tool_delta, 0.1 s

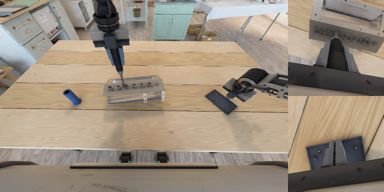R 489 456 317, 36 90 23, 54 0 -84, 2. L -105 242 337, 0 100 0, 99 0 13, 28. Base. Head 0 55. Camera 494, 0 82 57, 100 0 0

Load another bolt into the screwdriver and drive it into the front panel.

R501499496500500500499 L500500497500500500472 B500500500
